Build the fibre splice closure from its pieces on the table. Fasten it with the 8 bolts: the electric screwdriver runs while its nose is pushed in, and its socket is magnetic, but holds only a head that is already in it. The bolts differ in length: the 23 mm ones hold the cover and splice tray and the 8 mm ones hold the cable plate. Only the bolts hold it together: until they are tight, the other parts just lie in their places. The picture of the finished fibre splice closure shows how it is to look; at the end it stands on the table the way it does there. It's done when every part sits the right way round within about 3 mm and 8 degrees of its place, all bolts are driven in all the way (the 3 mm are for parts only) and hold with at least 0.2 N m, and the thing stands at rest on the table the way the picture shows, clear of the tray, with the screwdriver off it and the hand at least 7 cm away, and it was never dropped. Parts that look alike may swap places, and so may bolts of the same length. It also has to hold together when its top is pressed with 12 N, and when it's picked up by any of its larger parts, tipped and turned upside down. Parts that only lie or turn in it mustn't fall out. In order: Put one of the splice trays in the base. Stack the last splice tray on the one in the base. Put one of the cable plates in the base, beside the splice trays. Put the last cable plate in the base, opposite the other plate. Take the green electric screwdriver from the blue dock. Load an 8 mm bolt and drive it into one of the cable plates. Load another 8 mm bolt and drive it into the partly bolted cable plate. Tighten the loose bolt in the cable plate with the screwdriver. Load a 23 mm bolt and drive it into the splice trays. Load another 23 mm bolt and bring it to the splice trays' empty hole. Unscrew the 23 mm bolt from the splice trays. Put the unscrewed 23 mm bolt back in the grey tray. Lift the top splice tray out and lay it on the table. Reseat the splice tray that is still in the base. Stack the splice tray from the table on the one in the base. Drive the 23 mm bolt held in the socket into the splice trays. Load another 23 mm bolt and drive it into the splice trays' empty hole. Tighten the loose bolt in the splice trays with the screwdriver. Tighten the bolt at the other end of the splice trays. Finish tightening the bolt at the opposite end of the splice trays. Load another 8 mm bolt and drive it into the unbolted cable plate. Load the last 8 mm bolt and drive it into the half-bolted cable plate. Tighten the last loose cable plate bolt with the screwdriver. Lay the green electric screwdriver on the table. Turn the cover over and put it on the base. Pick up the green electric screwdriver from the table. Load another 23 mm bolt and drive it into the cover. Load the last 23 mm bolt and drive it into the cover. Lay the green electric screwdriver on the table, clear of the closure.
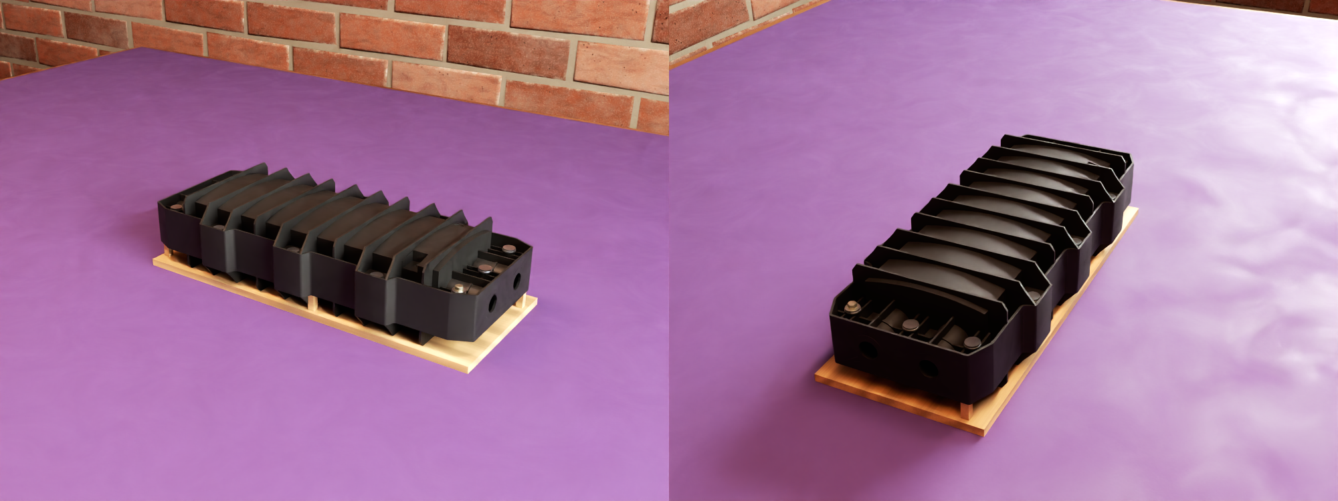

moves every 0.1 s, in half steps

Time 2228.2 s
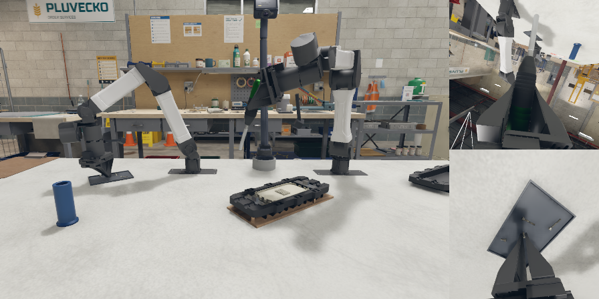C513 R387571470501600499599499489006 L520505431410528533471517406035

hold
hold
R492512498500500500500
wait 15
R496498498500502500500
R500476500498508502500
R506462502498520502500
R510454504498536504500
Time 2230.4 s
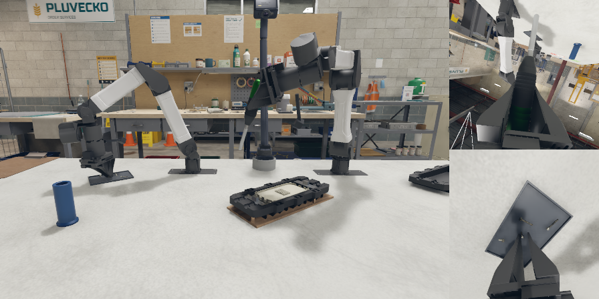C513 R389571470502600499599498488014 L520505431410528533471517406035

R522452506500556504503
R536458509500580502500
R538466507500600502495
R530474501496614506500
R526480496494622506500
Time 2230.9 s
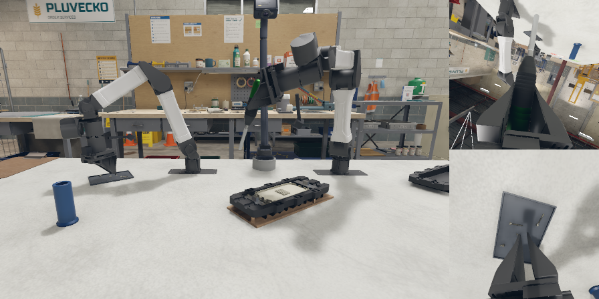C513 R393567471501600499588498452012 L520505431410528533471517406035

R526480492492626506500
R526482490492626506500
R524484488492626504500
R518484484492626504500
R510486480492626504500
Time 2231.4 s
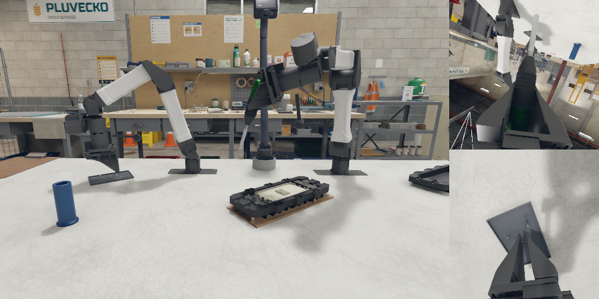C513 R397566471499600498545498411012 L520505431410528533471517406035

R504484478492628504500
R498484478492628504500
R490484478492628504500
R484484482492626504500
R478484484492626504500
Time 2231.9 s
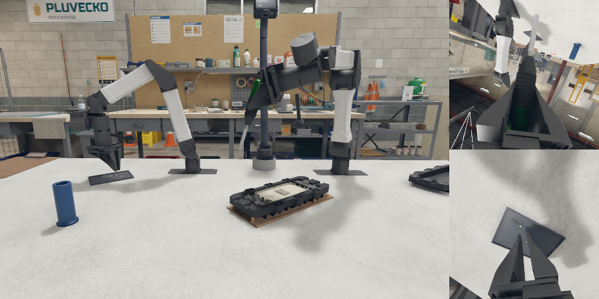C513 R397564469498600497472497404012 L520505431410528533471517406035

R476484488492626504500
R472484491492626504500
R466484495492626506500
R462484501490626506500
R458484505490624506500
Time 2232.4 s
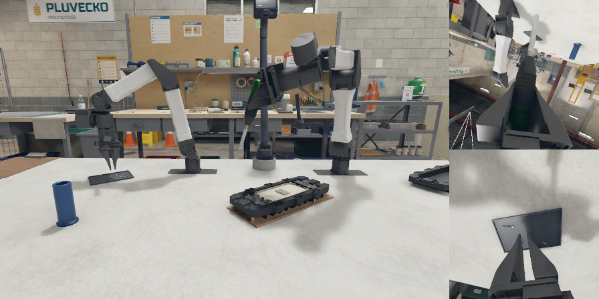C513 R394562469496600497418495442012 L520505431410528533471517406035

R456484511490620506500
R454486517490614508500
R456490517490600508500
R464494517492582508500
R474504516494560506500
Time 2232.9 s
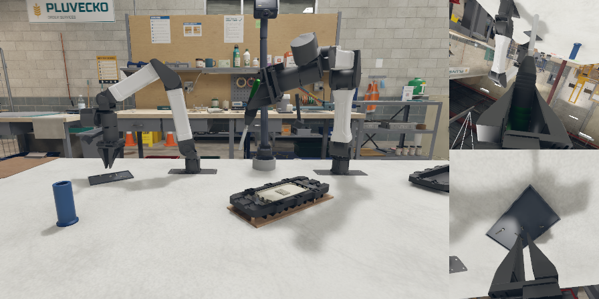C513 R388562472494600497400494498012 L520505431410528533471517406035

R488520510496536500500
R496524508498520498500
R498522504498512498500
R498518502498508498500
R498516502
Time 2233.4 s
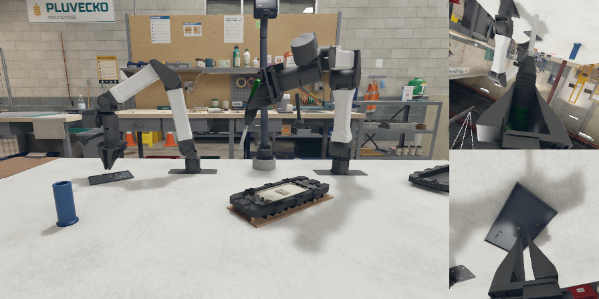C513 R388563473494600498401495511012 L520505431410528533471517406035

hold
hold
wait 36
R500514502498502498497
R504506506502486498500
R512498512506468496500
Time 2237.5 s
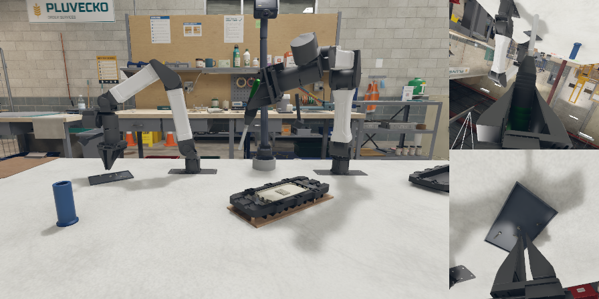C513 R388564473495600498401495510008 L520505431410528533471517406035

R516496514508450496500
R516494516508438496500
R500496516508440502500
R488502516508448506500
R494516516506464502500
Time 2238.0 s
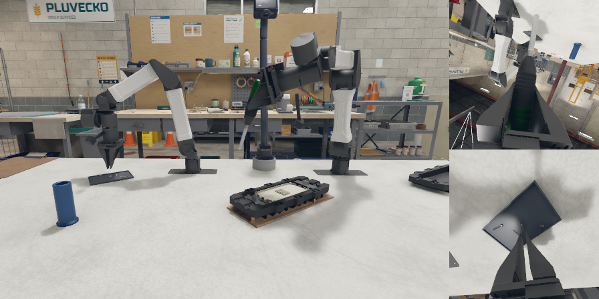C513 R389563473494600498402494482008 L520505431410528533471517406035

R502526514506480498500
R502526512504490498500
R500524510504496498500
hold
hold
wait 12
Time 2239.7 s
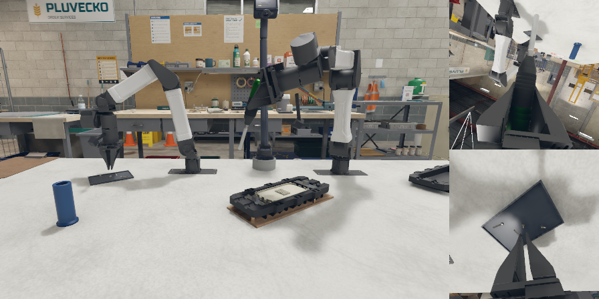C513 R390564474495600499403494477008 L520505431410528533471517406035

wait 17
R500522506502500498500
R494526496498504500500
R488532486496506502500
R490542484494508502500
R494548486
R500548492496508498500
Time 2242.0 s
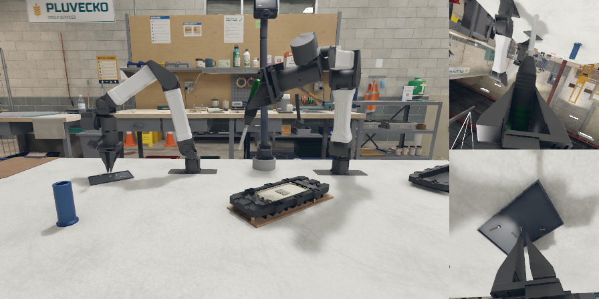C513 R389567473494600498403493478008 L520505431410528533471517406035

R502544498
R504536498496504496500
R504530498
hold
R504522496
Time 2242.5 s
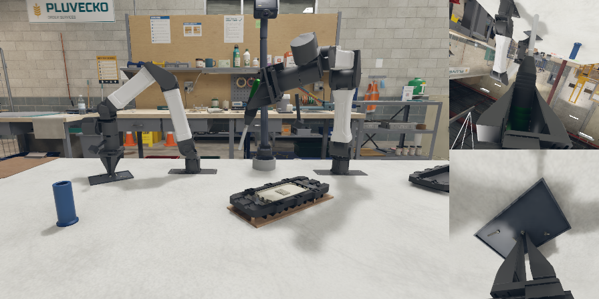C513 R390571474495600498402494480008 L520505431410528533471517406035

hold
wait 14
R504518496498502498497
hold
R502518496498502498497
hold
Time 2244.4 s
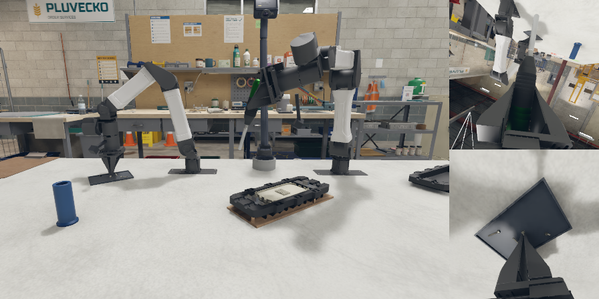C513 R390571473495600498402494479001 L520505431410528533471517406035

hold
R502518496498502498505
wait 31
R504500496
R506476492500500500500
R510458488498500500500
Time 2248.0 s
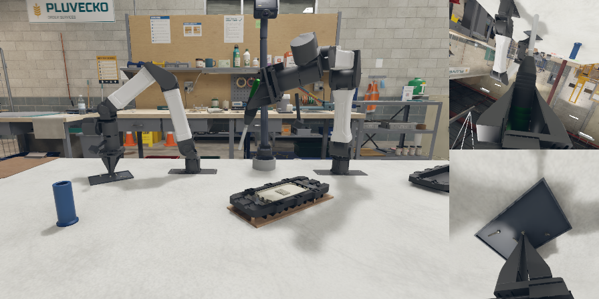C513 R390571473495600498402494479002 L520505431410528533471517406035

R514444480494500498500
R519430464490496498500
R517422444484492502500
R535436419478484498500
R558458397472478491500
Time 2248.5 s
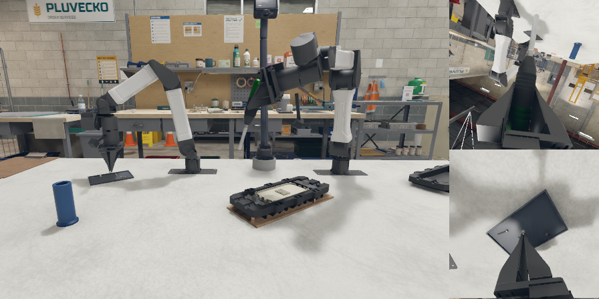C513 R393564468496600494403495475002 L520505431410528533471517406035

R572472381468472491500
R576478369464468493500
R588480370464468491500
R598480374464466489500
R604480384466468487500
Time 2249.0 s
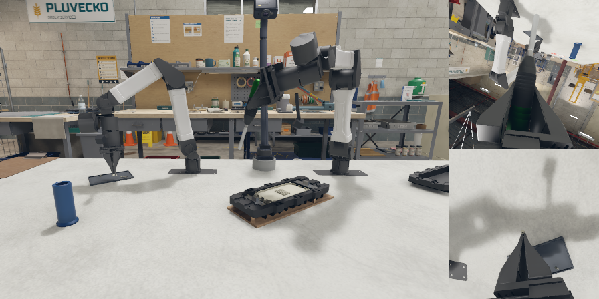C513 R406562447506598479410496456002 L520505431410528533471517406035

R610480392466466485500
R618476404466466483500
R624474414466466481500
R629472422468466479500
R633470428468466477500
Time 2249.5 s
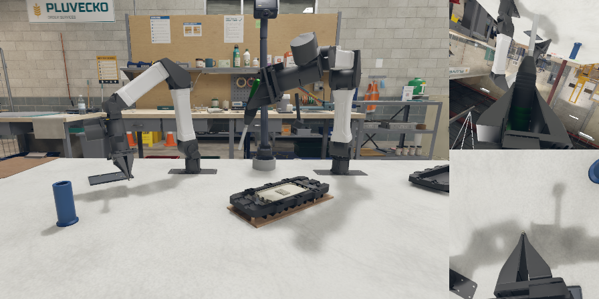C513 R428560431523592468423498436002 L520505431410528533471517406035

R639470437470466475500
R645470449470464473500
R651468461473466469500
R653468471475466470500
R650466481477466468500
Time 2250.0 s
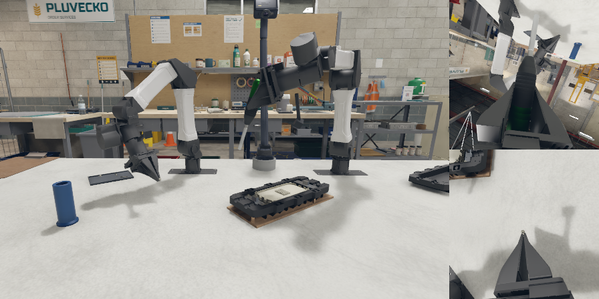C513 R455557423546582467441500419002 L520505431410528533471517406035

R650462491479464466500
R646460503481464464500
R646460517483464462500
R643458533485464460500
R641456547487464458500
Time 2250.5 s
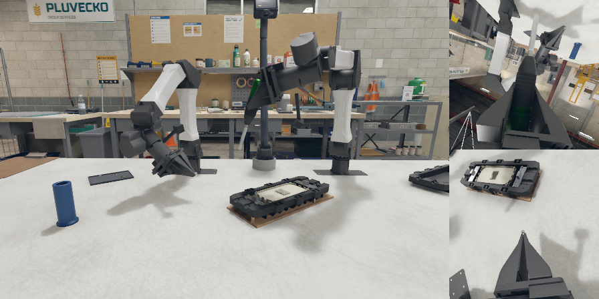C513 R482553425569569476464504407002 L520505431410528533471517406035

R635454556491464458500
R627452564493464458500
R615452572501468460500
R599452576509470464500
R577450561509476472500
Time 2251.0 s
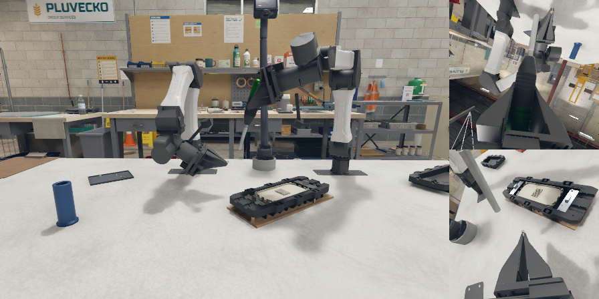C513 R504547436584554494488508401002 L520505431410528533471517406035

R555448539504482480500
R536452523502490488500
R522460512
R512470504500498496500
R506476498
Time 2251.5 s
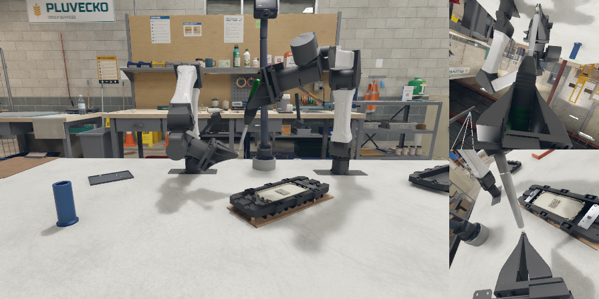C513 R513542442588547504500509400002 L520505431410528533471517406035

hold
hold
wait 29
L490458504
R504482498494500492500 L494456508496506514500
R504480498490498490500 L498454510498504512500
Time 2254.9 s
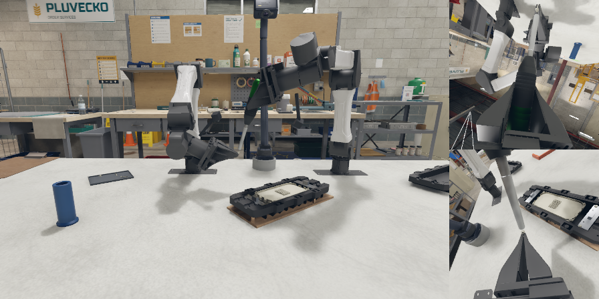C513 R513541442588547504500509400002 L520505431410528533471517406035

L498454510494504514500
R504482498492498490500 L498452508492506514500
L496452508490506516500
hold
hold
